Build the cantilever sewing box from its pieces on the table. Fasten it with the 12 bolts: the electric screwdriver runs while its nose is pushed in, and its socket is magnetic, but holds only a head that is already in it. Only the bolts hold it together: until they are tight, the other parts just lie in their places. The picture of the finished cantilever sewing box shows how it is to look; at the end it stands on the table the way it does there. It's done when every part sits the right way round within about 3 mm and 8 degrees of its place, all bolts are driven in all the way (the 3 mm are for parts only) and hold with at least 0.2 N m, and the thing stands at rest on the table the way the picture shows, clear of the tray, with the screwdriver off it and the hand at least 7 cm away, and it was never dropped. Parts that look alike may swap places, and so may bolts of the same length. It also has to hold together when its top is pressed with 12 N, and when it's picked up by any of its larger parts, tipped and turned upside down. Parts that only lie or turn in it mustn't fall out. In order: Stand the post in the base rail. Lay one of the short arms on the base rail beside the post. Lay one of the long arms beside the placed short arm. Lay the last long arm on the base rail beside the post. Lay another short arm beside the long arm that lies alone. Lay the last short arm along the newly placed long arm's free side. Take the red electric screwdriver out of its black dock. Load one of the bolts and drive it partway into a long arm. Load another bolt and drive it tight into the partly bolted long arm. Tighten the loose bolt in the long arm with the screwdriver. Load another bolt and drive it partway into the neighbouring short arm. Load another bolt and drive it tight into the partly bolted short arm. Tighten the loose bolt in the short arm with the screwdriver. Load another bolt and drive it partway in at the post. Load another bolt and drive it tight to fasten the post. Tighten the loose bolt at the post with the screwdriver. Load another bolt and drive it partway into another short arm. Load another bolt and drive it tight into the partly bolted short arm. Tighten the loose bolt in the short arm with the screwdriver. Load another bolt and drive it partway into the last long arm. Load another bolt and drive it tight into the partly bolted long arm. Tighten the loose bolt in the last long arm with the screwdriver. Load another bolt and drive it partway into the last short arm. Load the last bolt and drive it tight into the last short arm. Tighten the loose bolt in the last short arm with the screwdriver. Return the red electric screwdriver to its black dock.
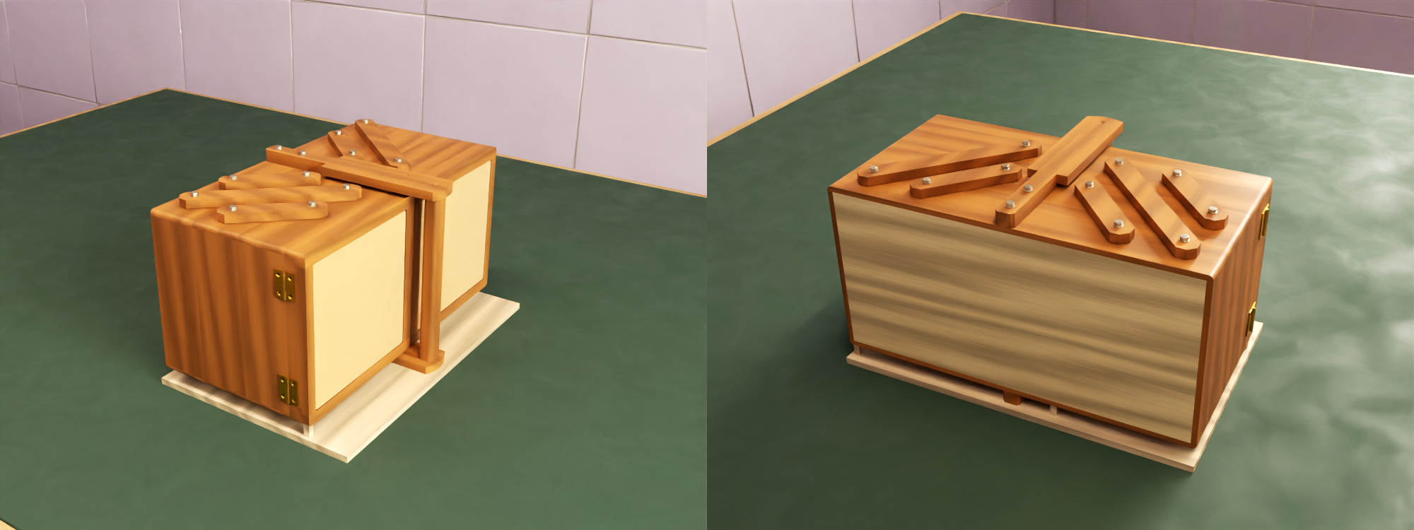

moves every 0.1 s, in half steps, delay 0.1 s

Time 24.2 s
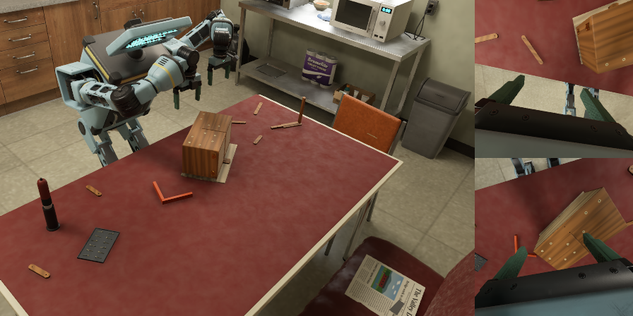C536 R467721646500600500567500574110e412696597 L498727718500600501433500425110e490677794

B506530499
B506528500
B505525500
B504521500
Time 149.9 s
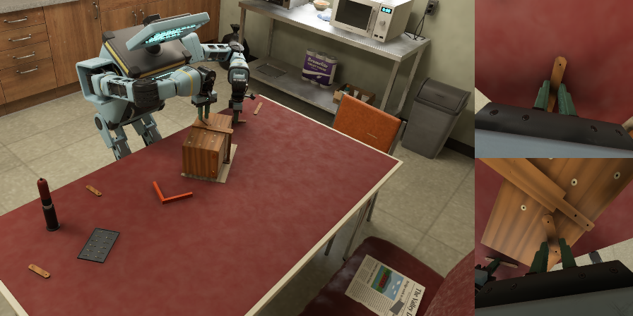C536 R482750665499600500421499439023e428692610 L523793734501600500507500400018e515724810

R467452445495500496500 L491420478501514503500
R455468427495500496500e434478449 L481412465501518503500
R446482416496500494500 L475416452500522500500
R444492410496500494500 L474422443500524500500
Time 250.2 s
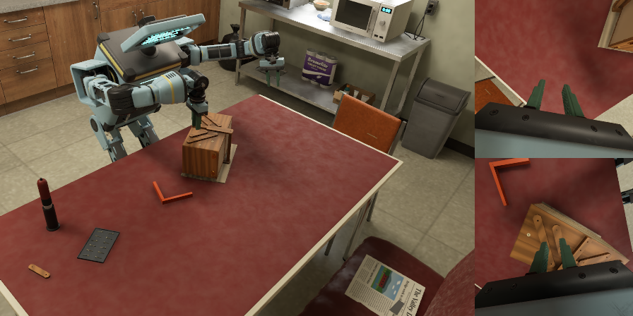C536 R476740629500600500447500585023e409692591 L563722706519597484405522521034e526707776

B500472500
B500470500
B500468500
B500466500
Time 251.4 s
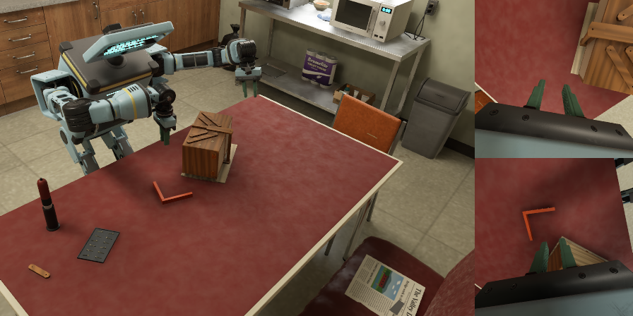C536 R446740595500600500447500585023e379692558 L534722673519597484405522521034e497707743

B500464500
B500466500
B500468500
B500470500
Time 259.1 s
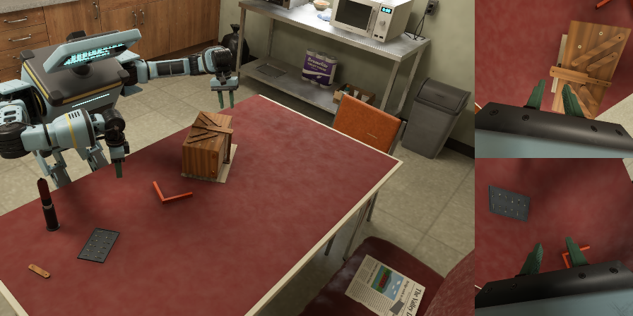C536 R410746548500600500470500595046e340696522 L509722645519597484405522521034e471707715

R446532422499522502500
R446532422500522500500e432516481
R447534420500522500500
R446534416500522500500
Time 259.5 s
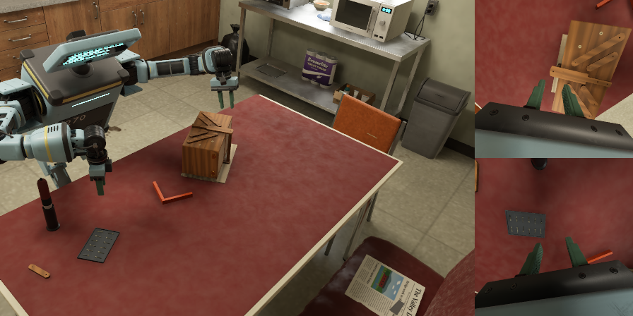C536 R398753530500600500486500599046e324700516 L509722645519597484405522521034e471707715

R447534414500522500500
R453530414500520500500
R456528417499520502500e458510497
R458528418497520501500
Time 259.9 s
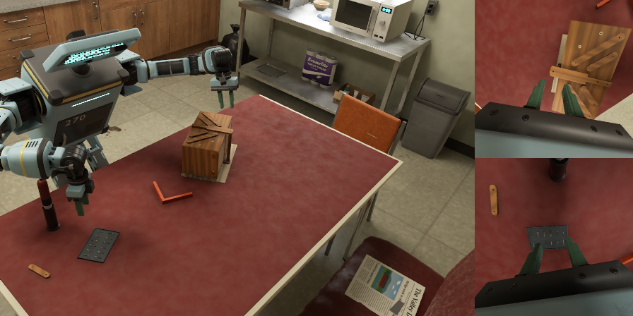C536 R387760512500600500502500600046e311705514 L509722645519597484405522521034e471706716

R453530420498522499500
R450538423500522500500
R447544425500522500500
R447546420500522500500e473512503
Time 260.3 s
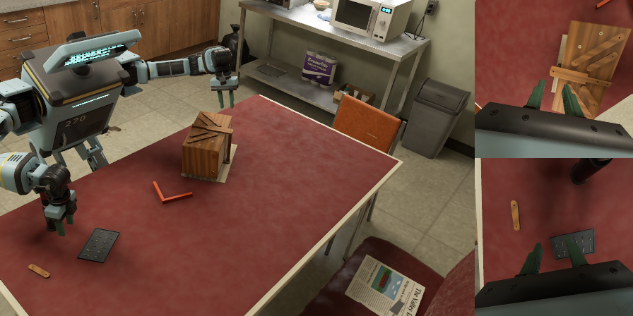C536 R376768494500600500519500598046e303708514 L509722645519597484405522521034e472707715

R451546421500522500500 Le500500500
R454550425498524499500e489516500
R458558437500524500500
R469550446498524499500
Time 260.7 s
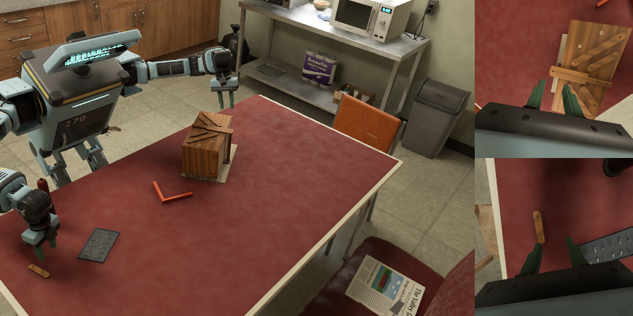C536 R365778477500600500536500593046e299712514 L509722645518597484405522521034e472707715

R480550467497518501500
R497538486
R503524497500502500500
hold
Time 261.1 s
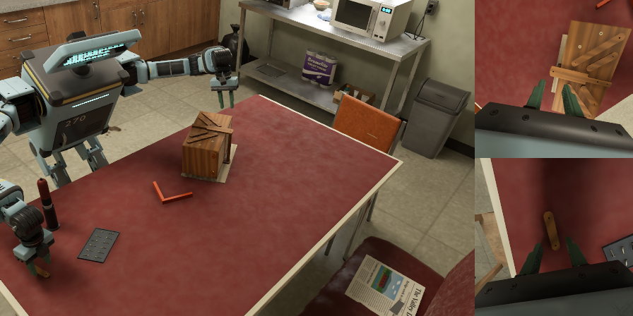C536 R362787471500600500545500589046e300716514 L509722645519597484405522521034e471707715

hold
hold
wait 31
R500502500500500500489
R497504501
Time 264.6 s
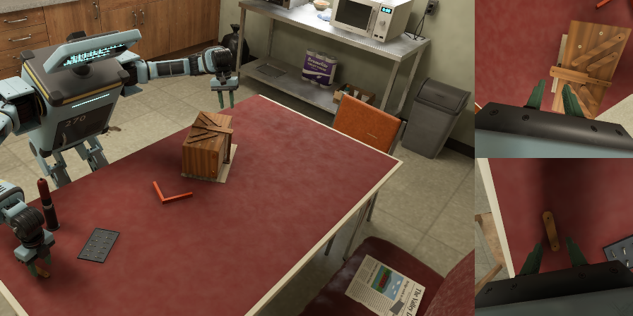C536 R362789471500600500545500589046e301717514 L509722645519597484405522521034e471707715

R497508503
R495510502
R495508502
R495508502
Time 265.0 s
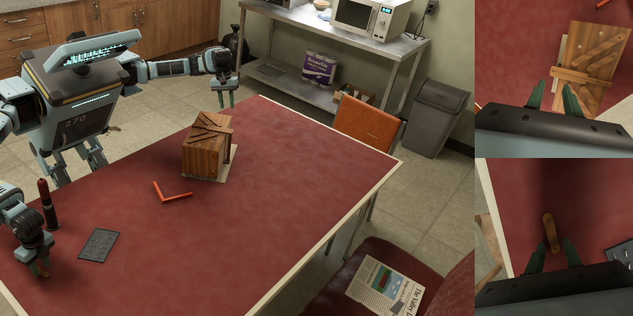C536 R362790472500600500545500589035e300717514 L509722645519597484405522521034e471707715

R495510502
R495510502500502500500
R496508500
R498508499
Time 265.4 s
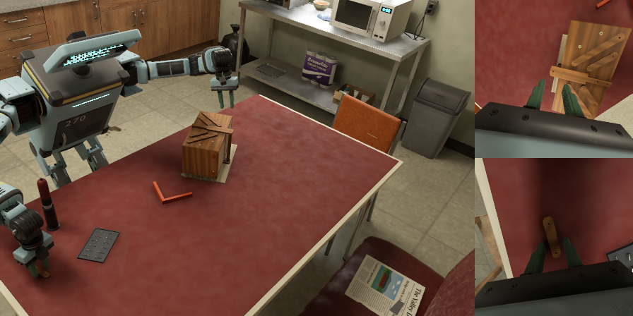C536 R361792472500600500546500589035e299718514 L509722645519597484405522521034e471707715

R500510500
R502512501
R502512501
R500512500
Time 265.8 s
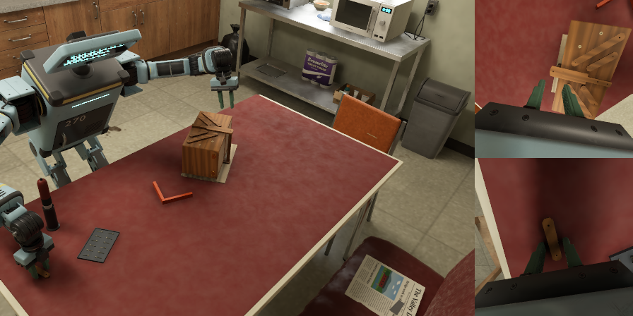C536 R361794472500600500546500589035e299719514 L509722645519597484405522521034e471707715

R500508500
R500500500
hold
hold
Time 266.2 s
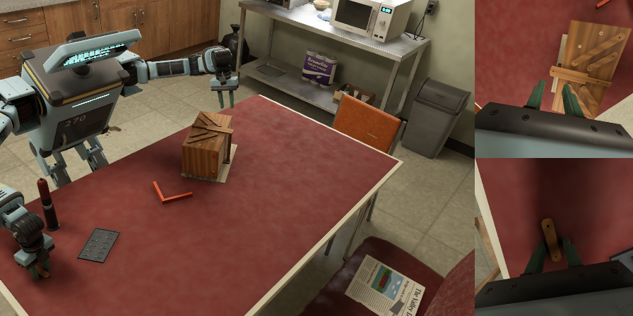C536 R361795472500600500546500589035e300719514 L509722645519597484405522521034e471707715

hold
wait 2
R498500499500500500465
hold
hold
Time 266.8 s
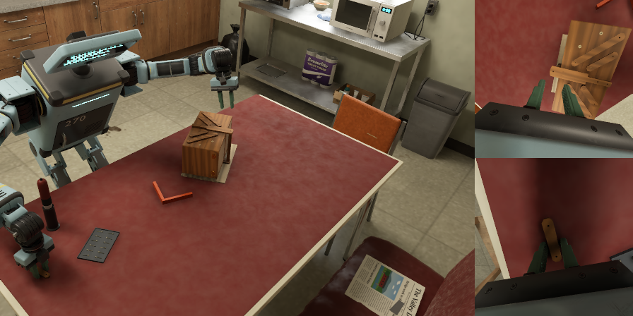C536 R361795472500600500546500589020e299719514 L509722645519597484405522521034e471707715

hold
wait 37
R500494500
R500482500
R498466499
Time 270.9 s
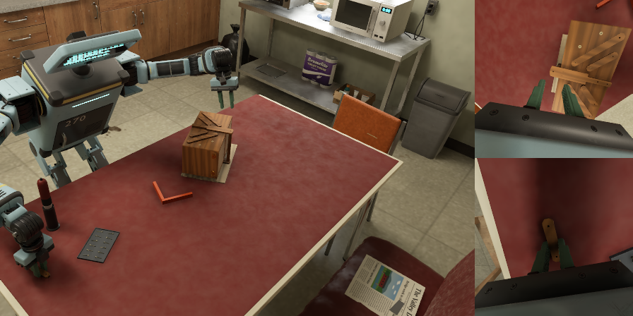C536 R361794472500600500546500589018e299719514 L509722645519597484405522521034e471707715

R497452501
R499452502
R501462503
R499476502500500500500
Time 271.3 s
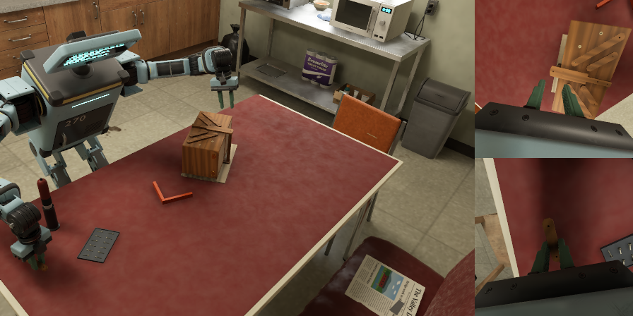C536 R360785473500600500546500589018e297716514 L509722645519597484405522521034e471707715

R500490500
R500498500
hold
hold
hold
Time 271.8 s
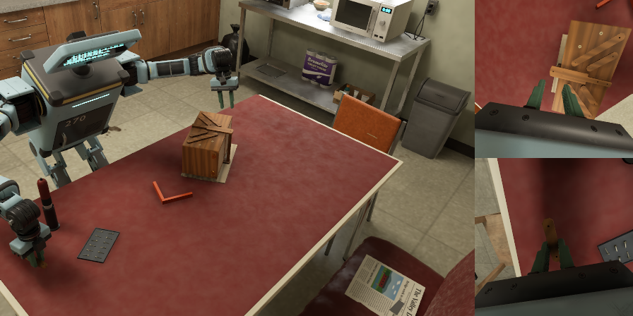C536 R360782473500600500546500589018e296715514 L509722645519597484405522521034e471707715

hold
B501502500
B503507500
B506512500
B509518500
B512523499
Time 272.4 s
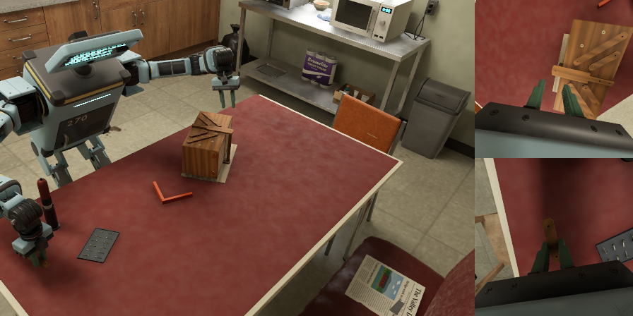C536 R363782474500600500546500589018e299715515 L511722646519597484405522521034e474707716

B514527499
B516530499
B517533500
B518535500
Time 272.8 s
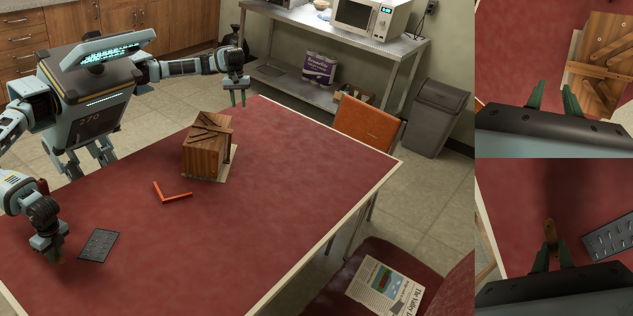C536 R375782478500600500546500589018e311715520 L523722650519597484405522521034e486707721

B518535499
B518535499
B517534499
B516532499
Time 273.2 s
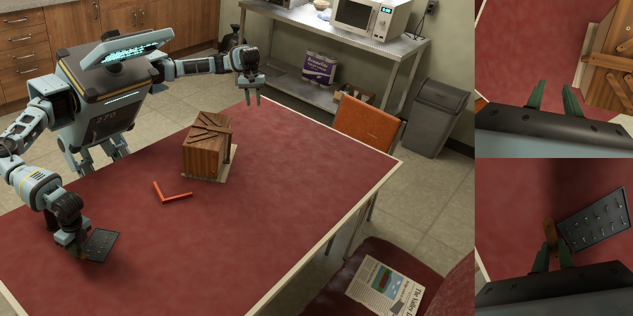C536 R391782485500600500546500589018e327715526 L540722656518597484405522522034e503707727

B515530499
B513526500
B511522500
B509517500
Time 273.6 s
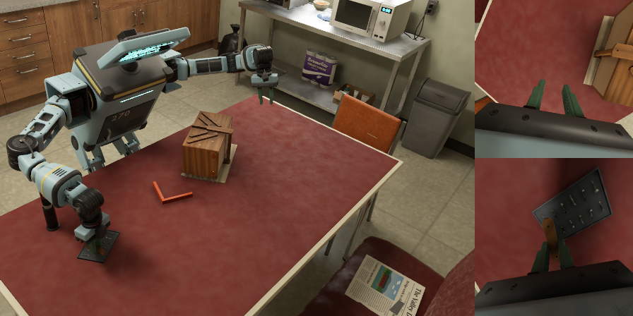C536 R404782490500600500547500588018e341715532 L554722661518597484405522522034e517707732

B506512500
B503507500
hold
hold
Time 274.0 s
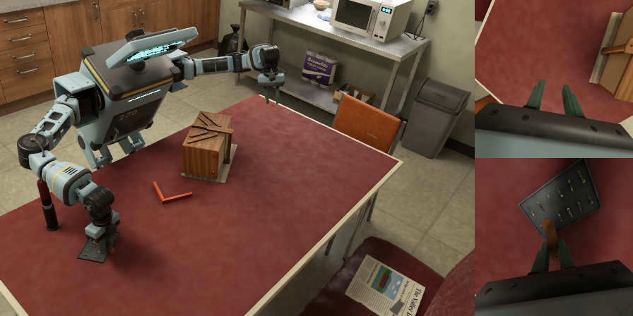C536 R411782492500600500547500588018e347715534 L560722664518597484405522522034e523707734

hold
hold
hold
hold
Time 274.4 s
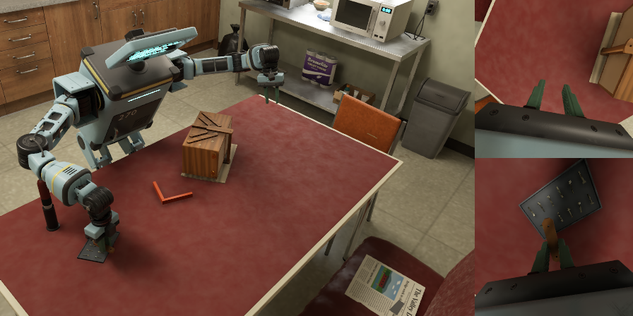C536 R410782492500600500547500588018e346715534 L559722663518597484405522522034e523707734

hold
hold
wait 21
R501498503500498500500 L501500503
R508494512500492500500 L507500511
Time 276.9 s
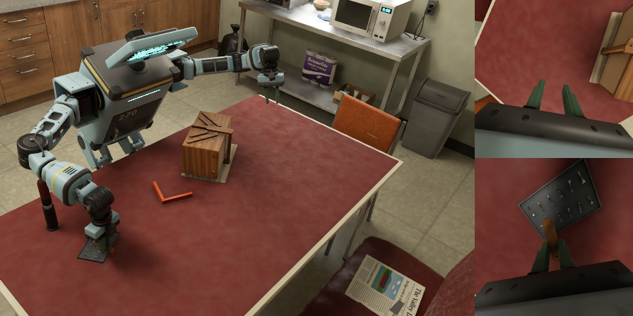C536 R410782492500600500547500589018e347715534 L560722664518597484405522522034e523707734

R516486525500488500500 L509500521
R530476545500484500500 L512502526
R541470562500480500500 L510502525502500501500
R546470575500480500500 L505500515
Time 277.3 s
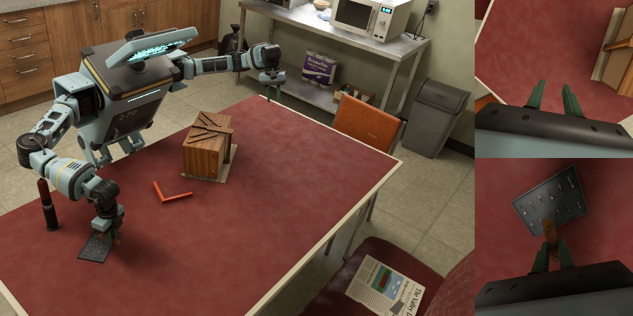C536 R415778500500600499537500593018e346714534 L562722668518597484405522522034e522707736

R548470582502482501500e516486497
R547468586502482501500 L500500500
R545468583502482501500
R549468580500482500500
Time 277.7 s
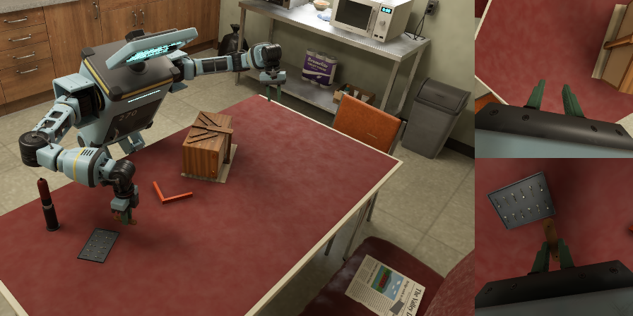C536 R424773515500600500525500597018e349712534 L562722669518597485405521522034e522708737

R550470577500482500500e539484498
R551468579502484501500 Le499496504
R552468584502484501500
R551468586501484498500
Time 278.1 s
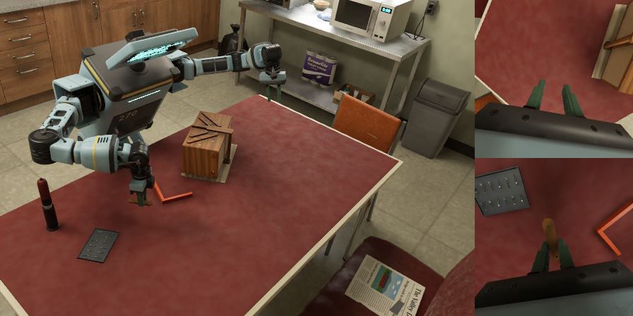C536 R437764535500600500511500599018e358708533 L562722669518597484405521522034e522708737

R547472584500484500500
R550470583500484500500
R554474584502484501500
R556476585500482500500e573482517
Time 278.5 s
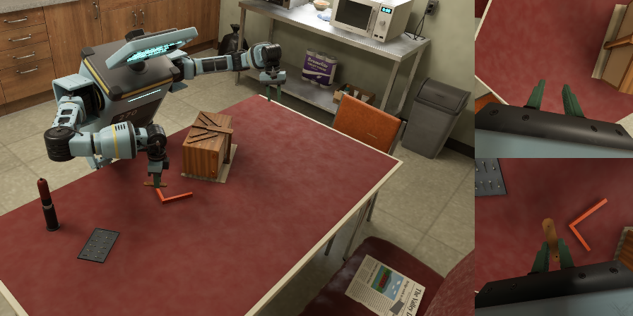C536 R448758554500600500498500600018e371705535 L562722669518597485405521522034e522707737

R554476584500484500500
R553474582501484498500
R554472583501484498500
R554476583500484500500e578480538
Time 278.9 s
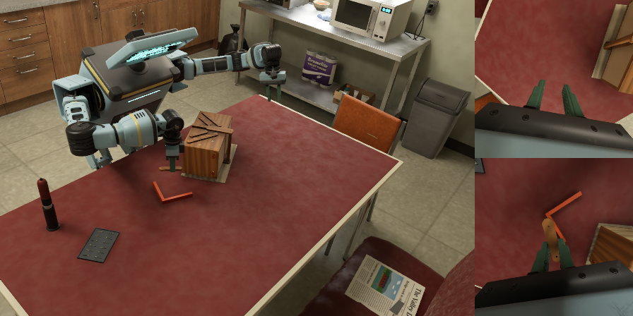C536 R460752572500600500486500599018e388702539 L562722669518597485405521522034e522707737

R556478585500482500500
R554478584500482500500
R552478584502484501500
R552476584501482498500e566482557
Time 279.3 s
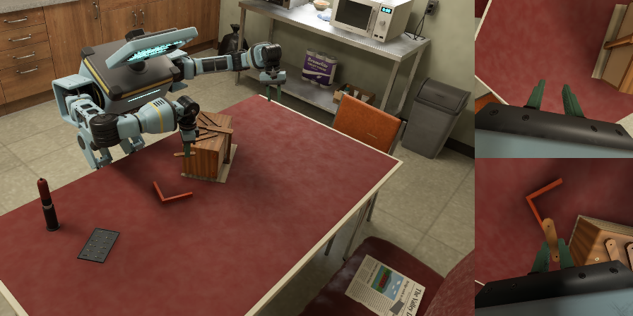C536 R470748589500600499474501597018e405698549 L562722669518597485405521522034e522707737

R552478584501480498500 Le500502500
R549482585500480500500
R550486583501480498500
R545508575500478500500
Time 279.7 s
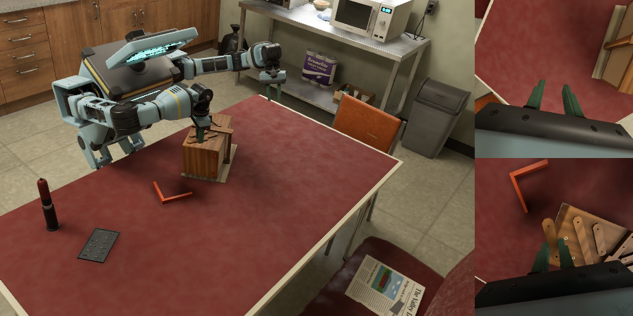C536 R483743610500600500459500591018e419694563 L562722669518597484405521522034e522707737

R539514560501478498500
R523526536501484498500
R508528514
R501518503
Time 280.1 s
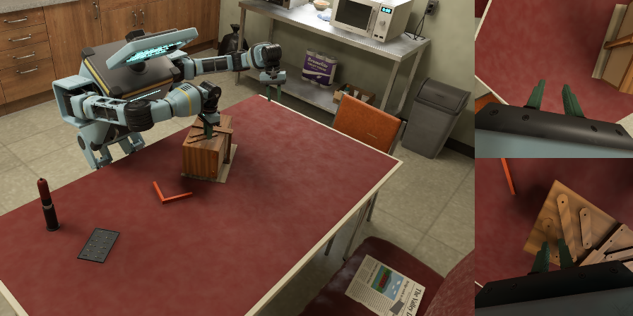C536 R490747621500600500447500585018e428697574 L562722669518597485405521522034e522707737

hold
hold
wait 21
R501504498
R501508496
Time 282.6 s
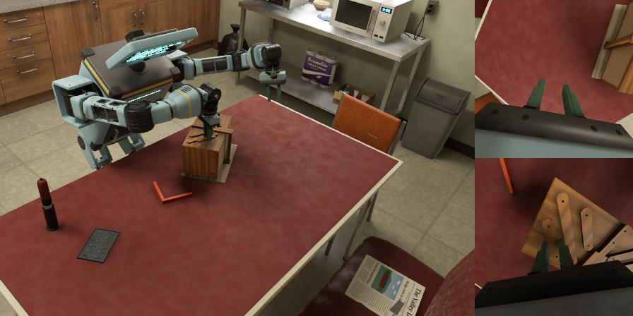C536 R490748621500600500447500585018e428698574 L562722669518597485405521522034e522707737

R502510494499498502500
R502510494
R501510498
R502510501
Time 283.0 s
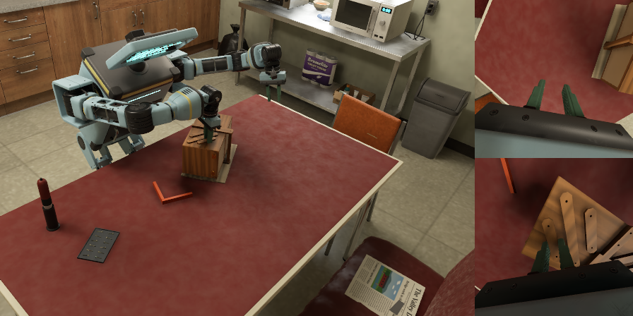C536 R490750620500600500446500584018e429699574 L562722669518597485405521522034e522707737

R499510502
R499510502
R500510500
R500510500
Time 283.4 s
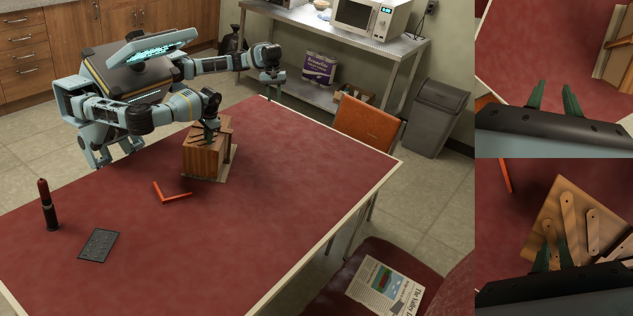C536 R490752620500600500446500584018e429701574 L562722669518597485405521522034e522707737

R500500500
hold
hold
hold
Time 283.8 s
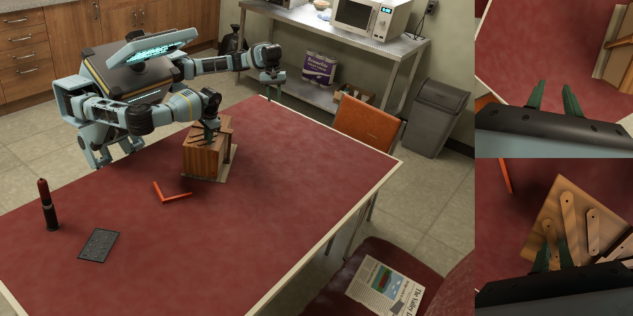C536 R490752620500600500446500584018e429701573 L562722669518597485405521522034e522707737

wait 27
R500500500500500500514
R500500500500500500504
hold
hold
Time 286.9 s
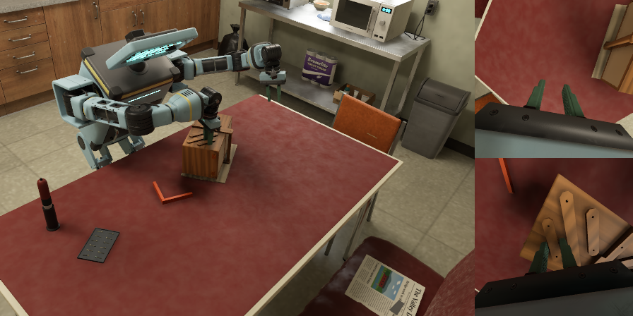C536 R490752620500600500446500584022e429701573 L562722669518597485405521522034e522707737

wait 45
R500494500
R498484499
R498468499
R501454498
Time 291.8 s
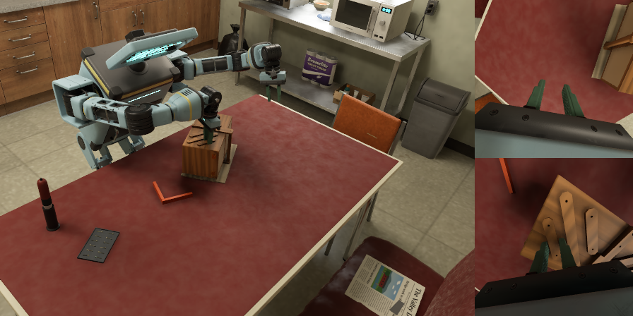C536 R490751620500600500446500584022e429700573 L562722669518597485405521522034e522707737

R501452496
R501460496
R503476499
R502490501
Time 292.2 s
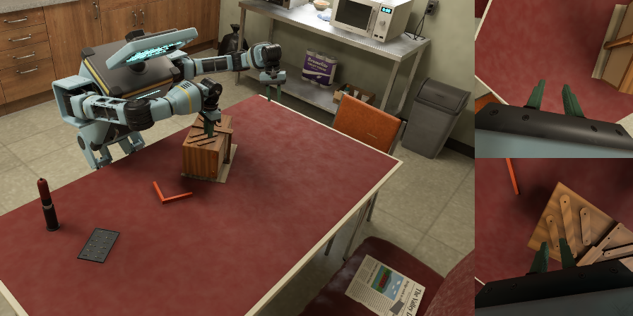C536 R490741619500600500446500584022e428696574 L562722669518597485405521522034e522707737

hold
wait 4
B500499500
B498496500
B497493500
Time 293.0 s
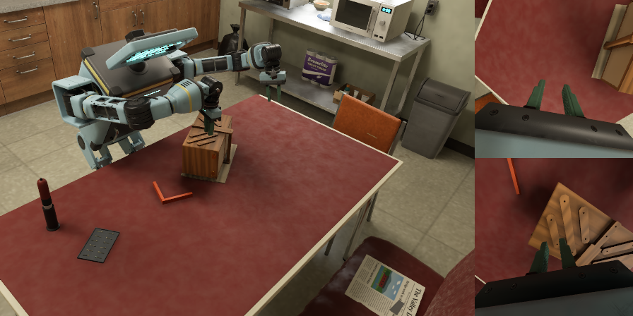C536 R490740619500600500446500584022e428695575 L562722669518597485405521522034e522707737

B495489500
B494485500
B492482499
B491479499
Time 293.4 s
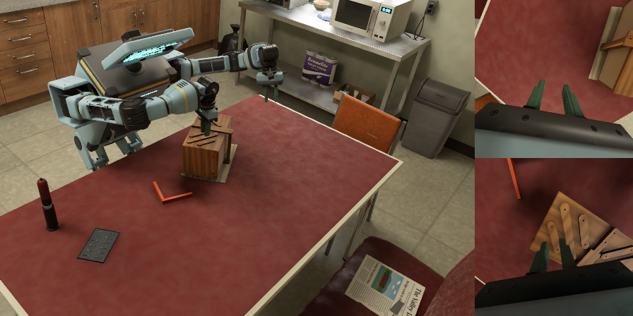C536 R486740617500600500446500584022e424695573 L558722667518597485405521522034e517707735

B489476499
B488473500
B487471500
B487469500
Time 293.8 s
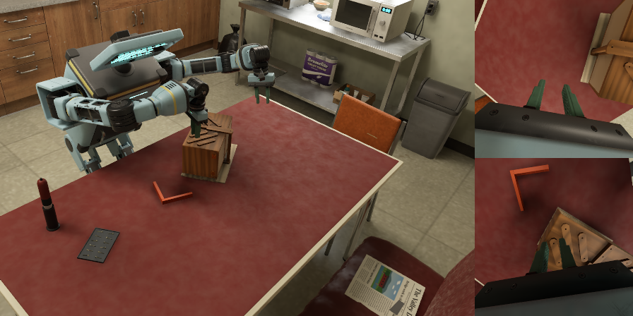C536 R475740613500600500447500585022e413695568 L547722662518597484405521522034e507707730

B486466499
B485464499
B484464499
B483463499
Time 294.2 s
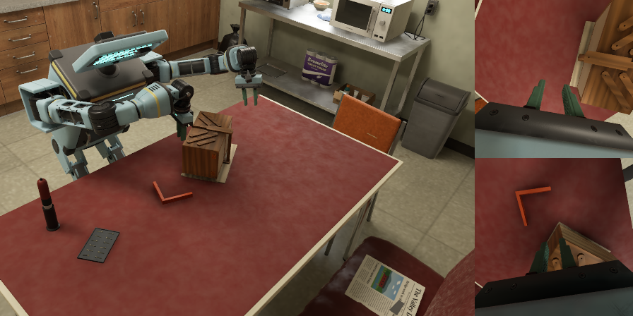C536 R461740606500600500447500585022e399695561 L533722655518597484405521522034e493707723

B483462499
B484462499
B484462499
B484462499
